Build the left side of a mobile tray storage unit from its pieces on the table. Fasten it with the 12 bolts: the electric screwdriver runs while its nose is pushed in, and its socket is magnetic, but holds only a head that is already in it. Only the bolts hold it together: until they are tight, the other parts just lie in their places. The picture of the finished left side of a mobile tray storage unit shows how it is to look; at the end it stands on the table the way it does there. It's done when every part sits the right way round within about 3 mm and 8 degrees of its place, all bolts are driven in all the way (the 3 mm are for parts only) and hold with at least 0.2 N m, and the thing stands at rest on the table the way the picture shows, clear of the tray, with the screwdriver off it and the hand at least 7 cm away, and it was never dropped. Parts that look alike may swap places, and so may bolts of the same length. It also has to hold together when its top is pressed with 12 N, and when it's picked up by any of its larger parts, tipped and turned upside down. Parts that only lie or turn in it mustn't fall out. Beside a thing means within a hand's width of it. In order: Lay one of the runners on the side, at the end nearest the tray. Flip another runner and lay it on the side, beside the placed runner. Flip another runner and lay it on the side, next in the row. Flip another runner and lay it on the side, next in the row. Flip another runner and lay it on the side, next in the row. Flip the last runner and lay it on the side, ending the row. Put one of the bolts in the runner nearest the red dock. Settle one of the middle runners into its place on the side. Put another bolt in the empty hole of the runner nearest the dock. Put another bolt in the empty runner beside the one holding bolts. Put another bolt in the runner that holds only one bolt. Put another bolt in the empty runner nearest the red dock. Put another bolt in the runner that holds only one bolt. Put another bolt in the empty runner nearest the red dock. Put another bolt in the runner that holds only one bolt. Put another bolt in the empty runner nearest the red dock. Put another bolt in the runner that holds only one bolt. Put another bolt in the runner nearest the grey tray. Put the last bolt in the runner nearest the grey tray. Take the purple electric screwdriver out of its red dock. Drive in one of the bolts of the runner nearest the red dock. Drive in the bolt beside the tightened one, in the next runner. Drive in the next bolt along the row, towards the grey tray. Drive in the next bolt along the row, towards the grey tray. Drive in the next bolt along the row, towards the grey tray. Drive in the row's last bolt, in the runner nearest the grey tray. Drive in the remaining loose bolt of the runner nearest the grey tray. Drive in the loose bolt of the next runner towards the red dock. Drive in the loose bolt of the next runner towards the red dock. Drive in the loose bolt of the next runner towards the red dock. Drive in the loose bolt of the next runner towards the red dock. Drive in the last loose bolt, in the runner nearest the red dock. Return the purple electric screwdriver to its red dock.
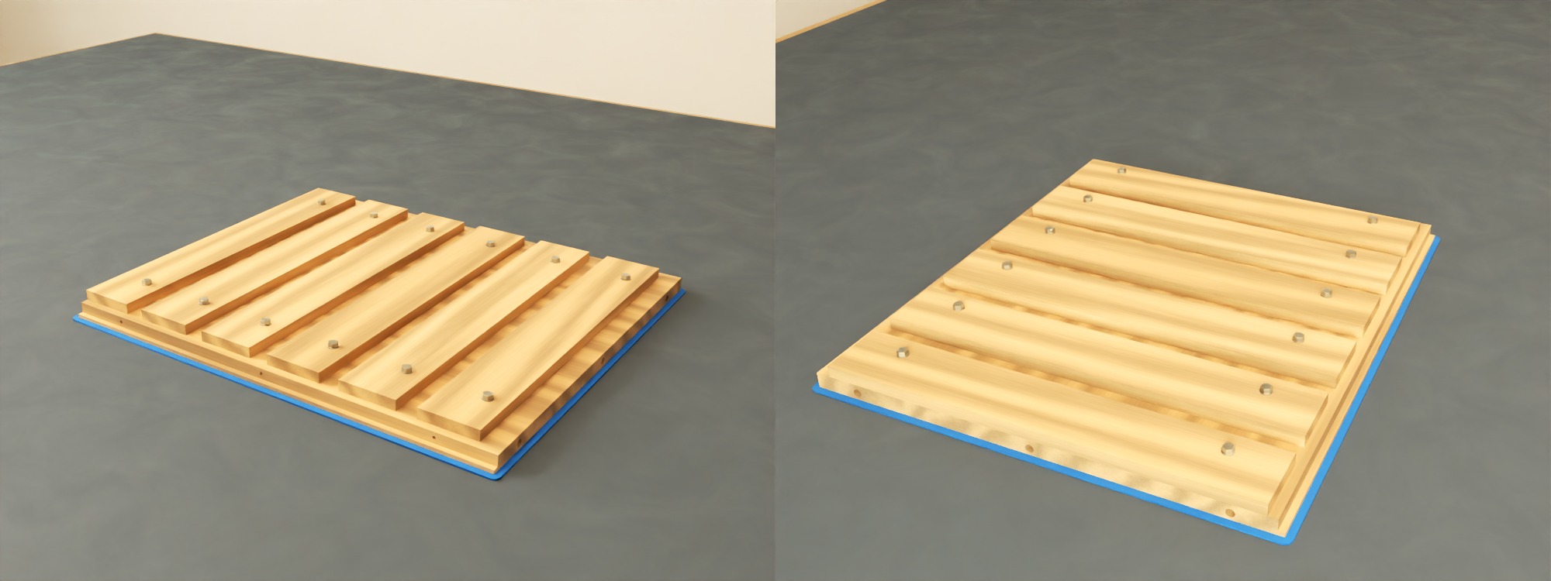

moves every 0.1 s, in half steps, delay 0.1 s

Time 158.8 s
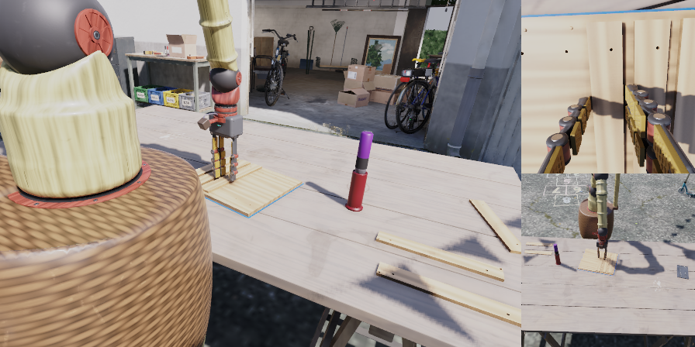C525 R476603463499600500421499561041e461441417

R503472497
R502478499
R502486499
hold
hold
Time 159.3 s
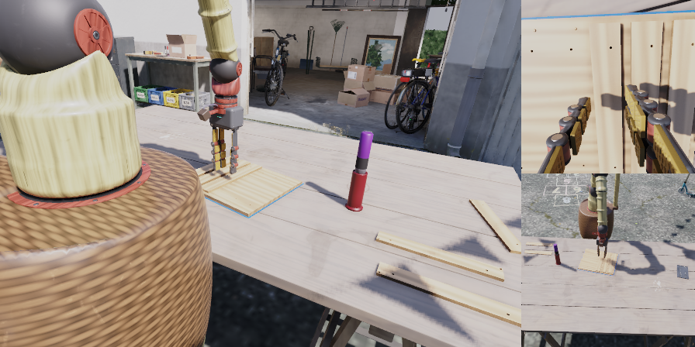C525 R476598463499600500421499561042e460437414

hold
hold
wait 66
R511498488500506500500
R525496474500514500500
R547496454500522500500
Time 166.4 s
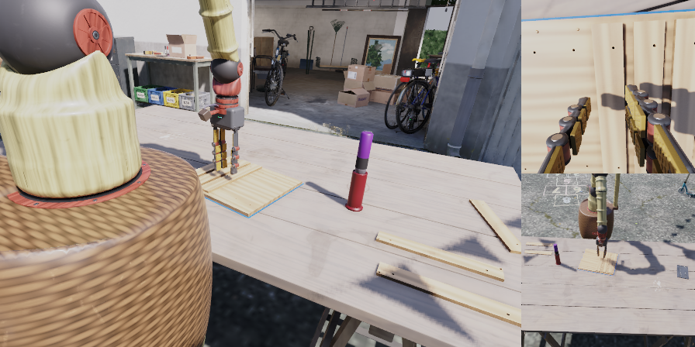C525 R476598462499600499422499562042e461437414

R563494438500530500500
R571492429502536499500
R573490425499536498500
R573490425499536498500
R574490424499538498500
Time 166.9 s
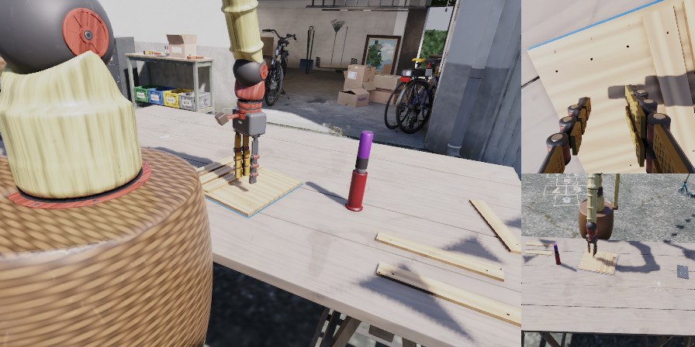C525 R492597447498600500442499581041e470434405

R576488425499538498500
R578488428499538498500
R580490430499538498500
R578490428499538498500
R575492428499536498500
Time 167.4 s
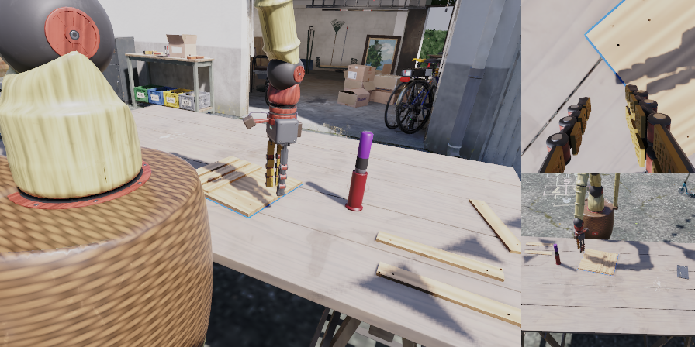C525 R514595426498600501476499597041e482432393

R575494428499536498500
R578496434499538498500
R583494440499538498521
R588494446496538498500
R591492454496538498500
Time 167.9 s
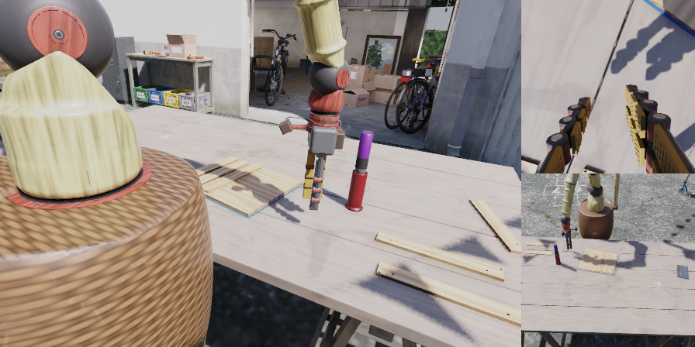C525 R535594409498600502510499599041e493432382

R597490467499536498500
R604488479499534498500
R601490487499532498500
R588492490499530498500
R565494494499522496500
